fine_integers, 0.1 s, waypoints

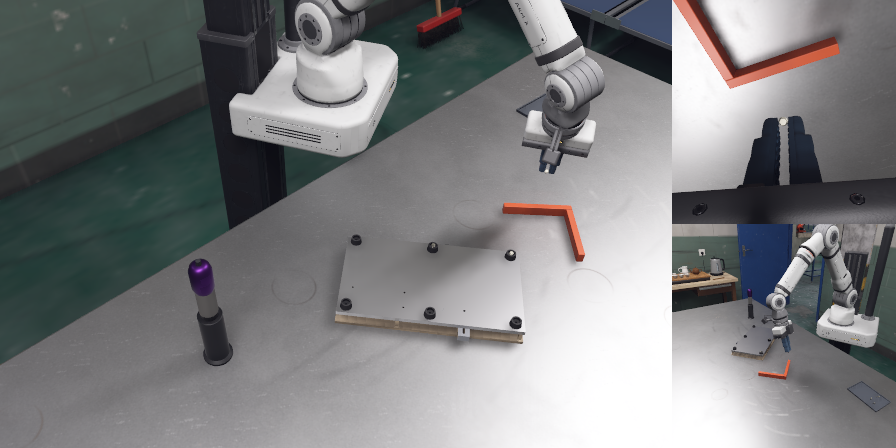R 536 -151 885, 2 29 -96, -100 1 -2, 6. Base. Camera 449 -1152 1651, -22 67 -71, 95 31 0
53614,-15082,88532,-20493,20585,2879,643,0,0,0

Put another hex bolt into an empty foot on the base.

53584,-24569,88532,-23587,19752,733,589,15,-1,0
